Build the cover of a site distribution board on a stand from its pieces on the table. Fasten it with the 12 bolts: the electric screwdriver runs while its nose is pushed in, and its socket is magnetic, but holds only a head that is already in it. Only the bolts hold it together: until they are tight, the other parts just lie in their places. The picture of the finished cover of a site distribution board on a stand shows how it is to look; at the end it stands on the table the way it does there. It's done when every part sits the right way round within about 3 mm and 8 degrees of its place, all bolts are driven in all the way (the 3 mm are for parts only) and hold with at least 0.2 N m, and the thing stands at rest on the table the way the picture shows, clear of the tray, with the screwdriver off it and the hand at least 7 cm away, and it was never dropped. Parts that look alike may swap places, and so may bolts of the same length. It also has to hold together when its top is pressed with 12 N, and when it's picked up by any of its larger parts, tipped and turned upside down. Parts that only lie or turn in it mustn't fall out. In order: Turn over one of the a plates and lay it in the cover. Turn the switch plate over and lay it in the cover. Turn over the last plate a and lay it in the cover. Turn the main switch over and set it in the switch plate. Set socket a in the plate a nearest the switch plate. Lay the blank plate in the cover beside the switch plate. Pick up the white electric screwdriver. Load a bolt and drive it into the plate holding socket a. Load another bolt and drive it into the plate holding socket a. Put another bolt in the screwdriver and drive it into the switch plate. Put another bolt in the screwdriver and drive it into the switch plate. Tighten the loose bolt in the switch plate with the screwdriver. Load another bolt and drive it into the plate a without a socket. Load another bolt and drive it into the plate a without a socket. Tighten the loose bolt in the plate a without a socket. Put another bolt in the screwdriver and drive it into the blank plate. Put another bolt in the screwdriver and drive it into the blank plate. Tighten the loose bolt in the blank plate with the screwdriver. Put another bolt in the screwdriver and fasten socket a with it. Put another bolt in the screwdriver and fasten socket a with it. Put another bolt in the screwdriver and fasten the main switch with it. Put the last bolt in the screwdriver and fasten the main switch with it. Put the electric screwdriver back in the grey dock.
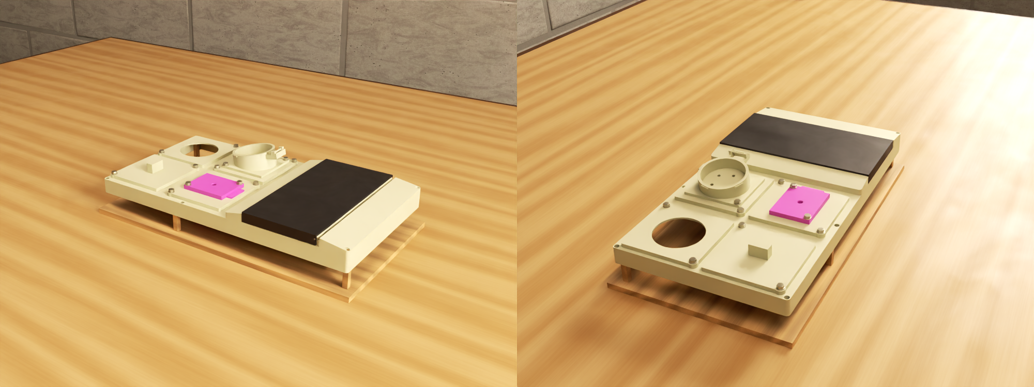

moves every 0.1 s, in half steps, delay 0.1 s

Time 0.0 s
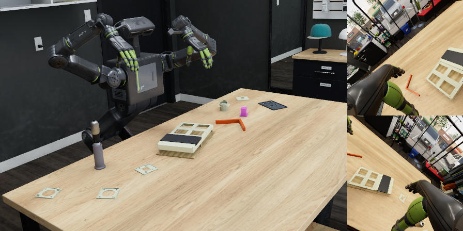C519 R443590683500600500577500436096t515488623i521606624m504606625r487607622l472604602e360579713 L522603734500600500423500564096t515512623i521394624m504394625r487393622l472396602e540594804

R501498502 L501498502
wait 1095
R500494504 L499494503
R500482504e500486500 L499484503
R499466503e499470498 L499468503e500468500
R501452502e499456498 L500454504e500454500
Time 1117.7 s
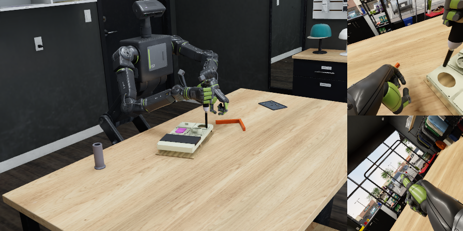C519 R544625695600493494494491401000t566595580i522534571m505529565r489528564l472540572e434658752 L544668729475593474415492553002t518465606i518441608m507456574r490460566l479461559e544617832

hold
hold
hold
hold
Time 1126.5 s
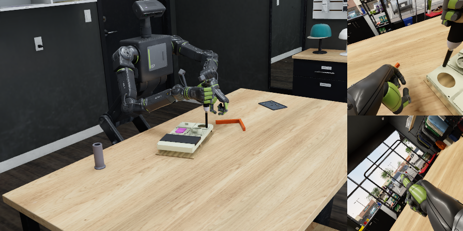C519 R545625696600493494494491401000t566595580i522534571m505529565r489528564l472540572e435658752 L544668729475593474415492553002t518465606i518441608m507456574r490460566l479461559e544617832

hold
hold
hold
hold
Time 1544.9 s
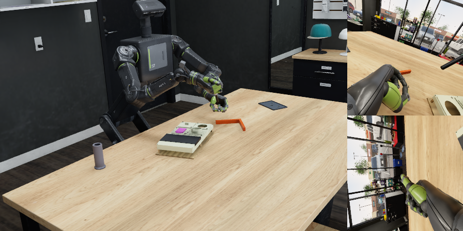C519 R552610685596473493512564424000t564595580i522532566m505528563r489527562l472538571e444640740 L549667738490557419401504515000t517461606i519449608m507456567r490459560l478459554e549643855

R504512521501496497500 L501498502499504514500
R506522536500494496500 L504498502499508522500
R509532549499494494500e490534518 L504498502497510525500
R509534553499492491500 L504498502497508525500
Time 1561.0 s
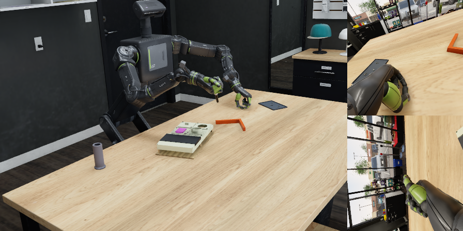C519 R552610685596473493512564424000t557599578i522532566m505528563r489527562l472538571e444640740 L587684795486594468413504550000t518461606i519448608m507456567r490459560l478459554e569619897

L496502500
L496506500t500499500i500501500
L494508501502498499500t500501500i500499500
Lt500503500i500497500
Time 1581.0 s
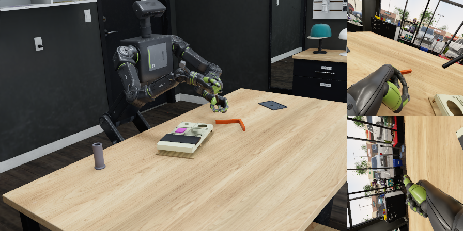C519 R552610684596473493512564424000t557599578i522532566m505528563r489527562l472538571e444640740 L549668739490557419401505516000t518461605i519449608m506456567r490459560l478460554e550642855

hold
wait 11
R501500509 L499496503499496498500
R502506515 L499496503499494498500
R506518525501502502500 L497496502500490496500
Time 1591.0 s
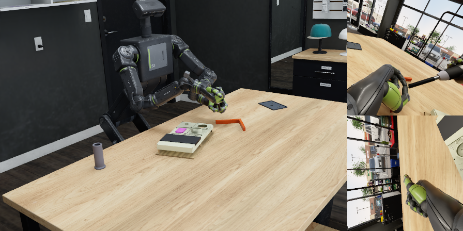C519 R556627702596475490509565424000t555600578i522532566m505528563r489527562l472538571e446655754 L549665737511540409401512493000t518461605i519449608m506456567r490459560l478460554e542648851

L499496503
hold
L501496502
Le504494495
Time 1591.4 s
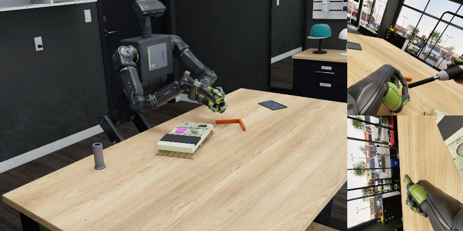C519 R556627702596475490509565424000t555600578i522532566m505528563r489527562l472538571e446655754 L549665737511540409401512493000t518461605i519449608m506456567r490459560l478460554e542648851

hold
L498496501
hold
L499498503
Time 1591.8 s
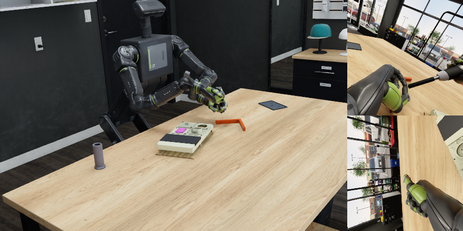C519 R556627702596475490509564424000t555600578i522532566m505528563r489527562l472538571e446655754 L549665737511540409401512493000t517461605i519449608m506456567r490459560l478460554e542647850

L500502504
L501504509
L500504512
hold
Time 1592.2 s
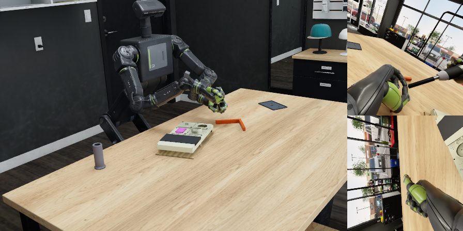C519 R556627702596475490509564424000t555600578i522532566m505528563r489527562l472538571e446656754 L549666737511540409401512493000t517461605i519449608m506456567r490459560l478460554e543648851

hold
Lt500499500i500503498
L498498501
hold
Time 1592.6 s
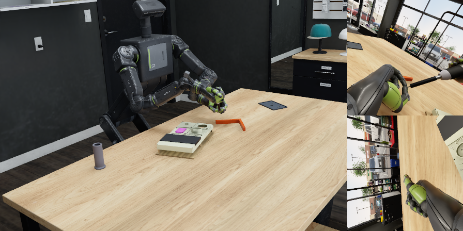C519 R556627702596476491509564424000t555600578i522532566m505528563r489527562l472538571e446655754 L549666738511540409401512493000t518460605i519449608m506456567r490459560l478460554e542648851

L499496503
hold
hold
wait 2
L499498503
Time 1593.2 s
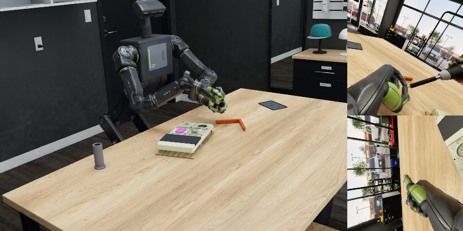C519 R556627702597476491509564424000t555600578i522532566m505528563r489527562l472538571e446655754 L549666738511540409401512493000t517460605i519450608m506456567r490459560l478460554e543648851

hold
hold
hold
hold
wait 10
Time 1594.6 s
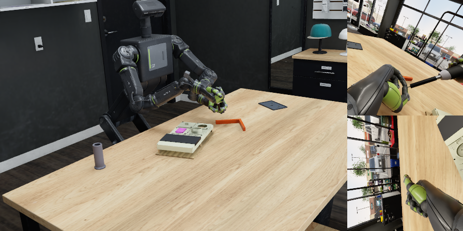C519 R556627702597476491509564424000t555600578i522532566m505528563r489527562l472538571e446655754 L549666738511540409401512493000t517460605i519450608m506456567r490459560l478460554e543648851

hold
hold
hold
hold
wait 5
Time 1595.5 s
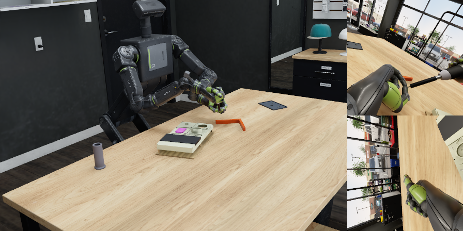C519 R556627702597476491509564424000t555600578i522532566m505528563r489527562l472538571e446655754 L549666738511540409401512493000t517460605i519450608m506456567r490459560l478460554e543648851

hold
hold
hold
hold
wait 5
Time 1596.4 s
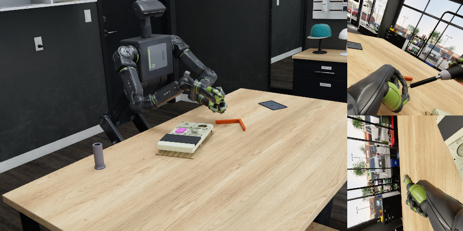C519 R556627702597476491509564424000t555600578i522532566m505528563r489527562l472538571e446655754 L549666738511540409401512493000t517460605i519450608m506456567r490459560l478460554e543648851

hold
hold
hold
hold
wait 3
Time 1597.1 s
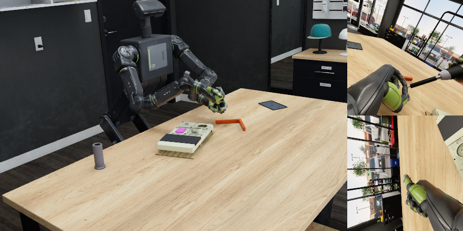C519 R556627702597476491509564424000t555600578i522532566m505528563r489527562l472538571e446655754 L549666738511540409401512493000t517460605i519450608m506456567r490459560l478460554e543648851

hold
hold
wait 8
Lt500501500i500500499m500500502r500500501l501500501
Lt500503501i499495500m500501504r500501503l501501503
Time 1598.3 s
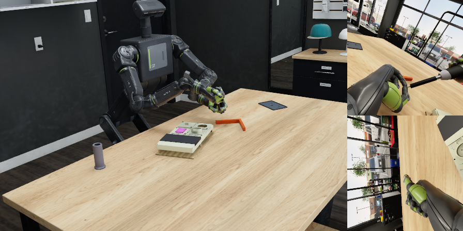C519 R556627702597476491509564424000t555600578i522532566m505528563r489527562l472538571e446655754 L549666738511540409401512493000t517460605i519449607m506456567r490459560l479460554e543648851

Lt500505501i499492500m500501504r500501505l500501504
Lm500501504r500501505l500501504
Lm500500502r500500502l500500502
L499498503i500498500m500500502r500500501l500500501
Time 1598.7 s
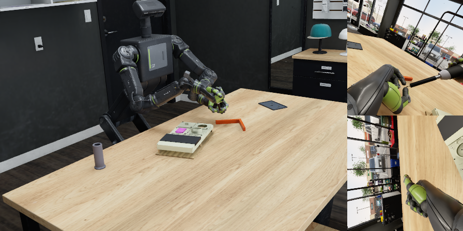C519 R556627702596475490509564424000t555600578i522532566m505528563r489527562l472538571e446656754 L549666738511540409401512493000t517465606i518442607m506457572r490460566l479461559e543648851

R497492499 L500498507m500499502
R494486494499500503500 L501500509
R488478484493502504500 L499500510501502502500
R483472473485504507500 L493498504506506506500
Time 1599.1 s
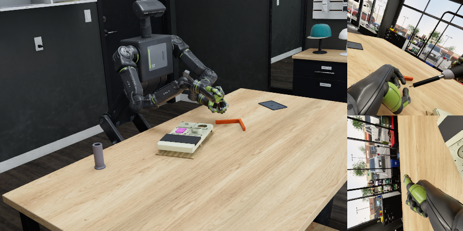C519 R555625700597476490508563423000t555600578i522532566m505528563r489527562l472538571e445654752 L549667739510541409401511494002t517465606i518441608m506456574r490460566l478461559e543649852

R476468465475506508500 L487496487513514510500
R469464461465510512500 L480494463521522515500e510464470
R462466458457512515500 L468492437528528523500
R458466455452512518500 L462486420533532527500
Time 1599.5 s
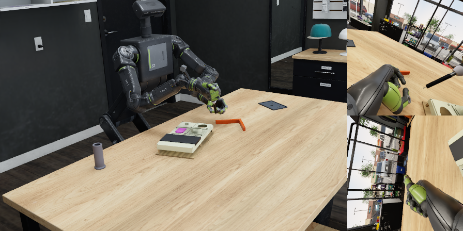C519 R549618691598482489498542409000t555600578i522532566m505528563r489527562l472538571e441651748 L544667731492554416400499509002t517465606i518441608m506456574r490460566l478461559e544642847

R457468453449514517500 L461484421532532525500e483424423
R461466456449514517500 L467486436527528521500e481416427
R465476463456512516500 L480488456519520516500
R469488469465510512500 L489490474511512510500e480458463
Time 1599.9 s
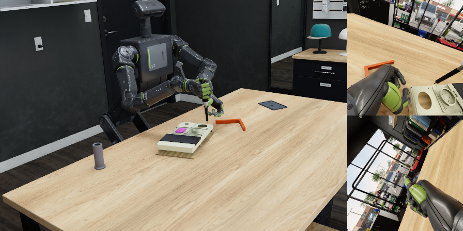C519 R540613680598489485486505401000t555600578i522532566m505528563r489527562l472538571e436649744 L536665716466566432406480527002t517465606i518441608m506456574r490460566l478461559e540627832

R480506479476508507500 L495494489505506504500
R488514488486504504500
R496522498
R498522501498502501500e501510509 L500498504500500500500
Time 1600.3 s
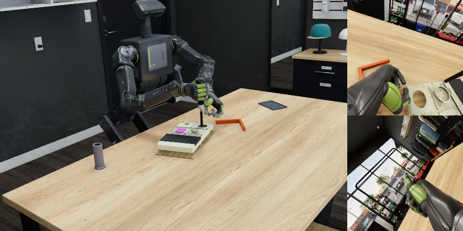C519 R537617676598491483483492402000t555600578i522532566m505528563r489527562l472538571e435651746 L536665715463566435407477529002t517465606i518441608m506456574r490460566l478461559e539624830

R499518503
R500506504
R500500504
hold
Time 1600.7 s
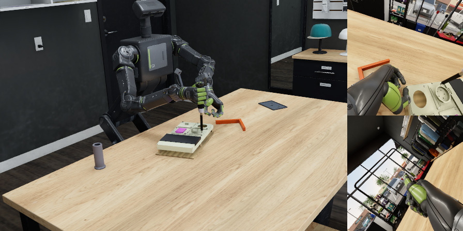C519 R537620676598491482482492402000t555600578i522532566m505528563r489527562l472538571e435652747 L536665715463566435407477529002t517465606i518441608m506456574r490460566l478461559e539624830

hold
R499496503
hold
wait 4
R499496503498498501500
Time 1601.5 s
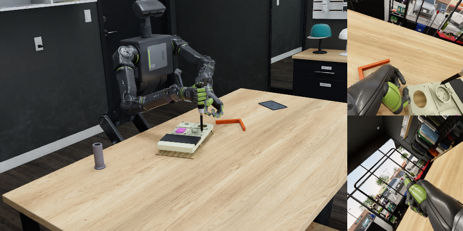C519 R537620676598491482482492402000t555600578i522532566m505528563r489527562l472538571e435652747 L536665715463567435407477529002t517465606i518441608m506456574r490460566l478461559e539624830

hold
hold
hold
hold
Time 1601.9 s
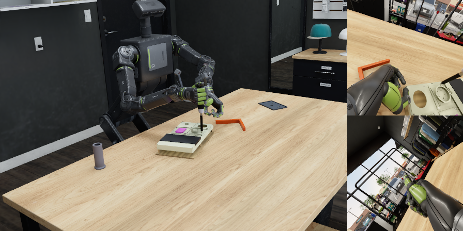C519 R537620676598491483483491402000t555600578i522532566m505528563r489527562l472538571e435652747 L536665715463566435407477529002t517465606i518441608m506456574r490460566l478461559e539624830

hold
hold
hold
hold
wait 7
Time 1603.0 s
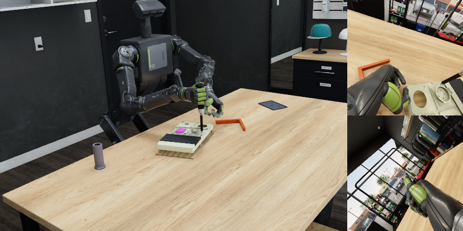C519 R537620676598491483483491402000t555600578i522532566m505528563r489527562l472538571e435652747 L536665715463567435407477529002t517465606i518441608m506456574r490460566l478461559e539624830

hold
hold
hold
hold
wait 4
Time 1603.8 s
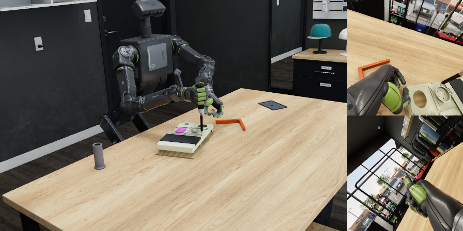C519 R537620676598491483483491402000t555600578i522532566m505528563r489527562l472538571e435652747 L536665715463566435407477529002t517465606i518441608m506456574r490460566l478461559e539624830

hold
hold
hold
hold
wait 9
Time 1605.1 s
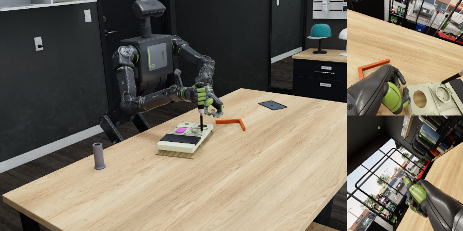C519 R537620676598491483483491402000t555600578i522532566m505528563r489527562l472538571e435652747 L536665715463567435407477529002t517465606i518441608m506456574r490460566l478461559e539624830

hold
hold
hold
hold
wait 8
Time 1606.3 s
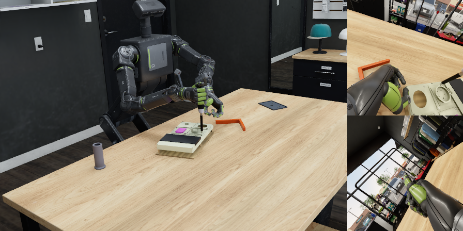C519 R537620676598491483483491402000t555600578i522532566m505528563r489527562l472538571e435652747 L536665715463566435407477529002t517465606i518441608m506456574r490460566l478461559e539624830

hold
hold
hold
hold
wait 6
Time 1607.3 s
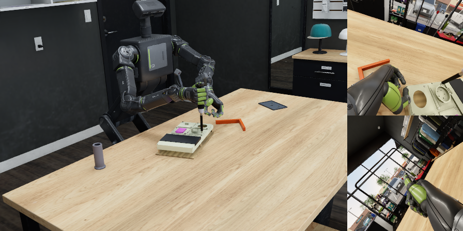C519 R537620676598491483483491402000t555600578i522532566m505528563r489527562l472538571e435652747 L536665715463566435407477529002t517465606i518441608m506456574r490460566l478461559e539624830

hold
hold
hold
hold
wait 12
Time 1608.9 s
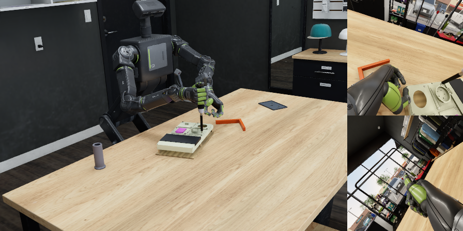C519 R537620676598491483483491402000t555600578i522532566m505528563r489527562l472538571e435652747 L536665715463567435407477529002t517465606i518441608m506456574r490460566l478461559e539624830

hold
hold
hold
hold
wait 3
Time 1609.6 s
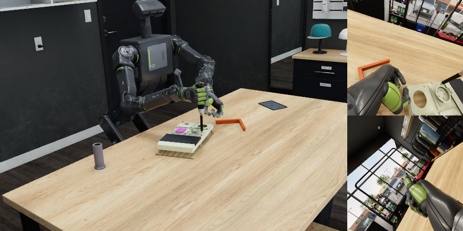C519 R537620676598491483483491402000t555600578i522532566m505528563r489527562l472538571e435652747 L536665715463566435407477529002t517465606i518441608m506456574r490460566l478461559e539624830

hold
hold
hold
hold
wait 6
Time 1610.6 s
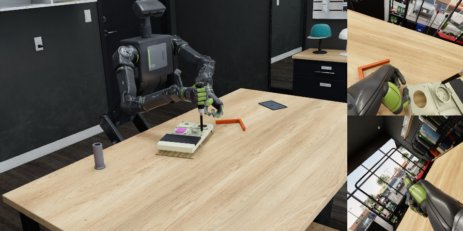C519 R537620676598491483483491402000t555600578i522532566m505528563r489527562l472538571e435652747 L536665715463567435407477529002t517465606i518441608m506456574r490460566l478461559e539624830

hold
hold
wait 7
R498496504
R497498502
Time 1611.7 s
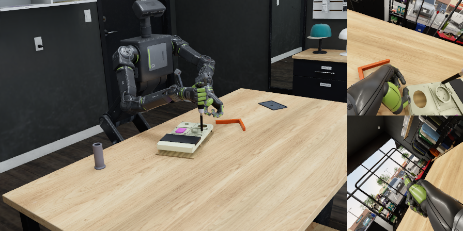C519 R537620676598491483483491402000t555600578i522532566m505528563r489527562l472538571e434652747 L536665715463566435407477529002t517465606i518441608m506456574r490460566l478461559e539624830

R497498502
R498498504
R498498504
hold
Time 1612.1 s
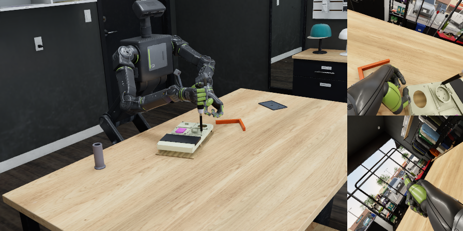C519 R536620676598491483483492402000t555600578i522532566m505528563r489527562l472538571e434653747 L536665715463567435407477529002t517465606i518441608m506456574r490460566l478461559e539624830

hold
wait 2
R498498504
hold
hold
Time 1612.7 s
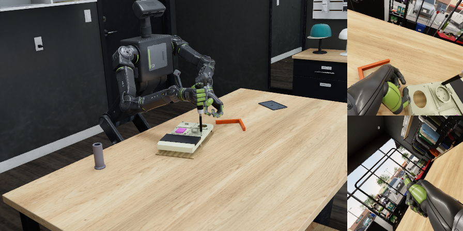C519 R536621676598491483483492402000t555600578i522532566m505528563r489527562l472538571e434653747 L536665715463566435407477529002t517465606i518441608m506456574r490460566l478461559e539624830

R500498504
hold
hold
hold
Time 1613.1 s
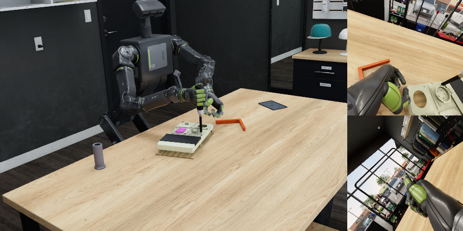C519 R536621676598491483483491402000t555600578i522532566m505528563r489527562l472538571e434653748 L536665715463566435407477529002t517465606i518441608m506456574r490460566l478461559e539624830

hold
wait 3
R498496504
R497496502
R496496500
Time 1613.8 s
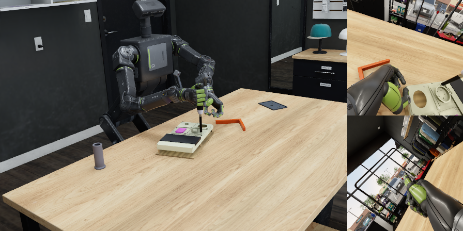C519 R536621676598491483483491402000t555600578i522532566m505528563r489527562l472538571e434653747 L536665715463566435407477529002t517465606i518441608m506456574r490460566l478461559e539624830

R496496500
hold
R497498502
hold
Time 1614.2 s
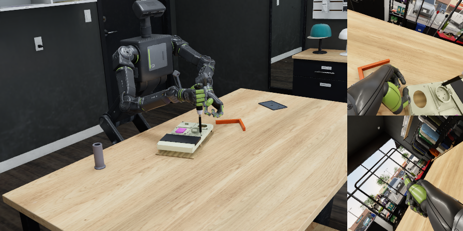C519 R535621676598491483483492402000t555600578i522532566m505528563r489527562l472538571e433653747 L536665715463567435407477529002t517465606i518441608m506456574r490460566l478461559e539624830

hold
hold
R502496503
hold
R500498504
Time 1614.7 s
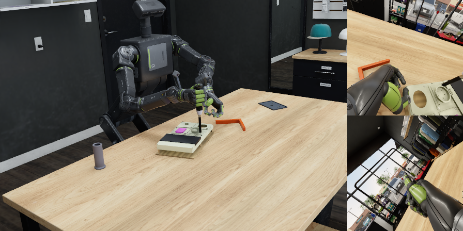C519 R535622676598491483482492402000t555600578i522532566m505528563r489527562l472538571e433653747 L536665715463566435407477529002t517465606i518441608m506456574r490460566l478461559e539624830

R500500504
hold
R499498503
hold
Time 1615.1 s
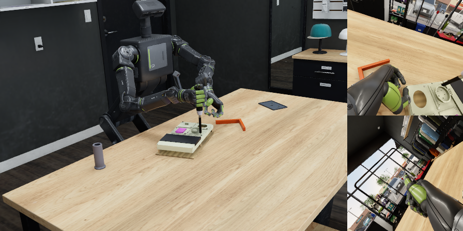C519 R535622676598491483483491402000t555600578i522532566m505528563r489527562l472538571e433654748 L536665715463566435407477529002t517465606i518441608m506456574r490460566l478461559e539624830

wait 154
L501496506
R499498503 L510496513501502497500
R500500504 L524498523504504495500t500501500i499499500e523488514
R502502503 L540498539506508491500
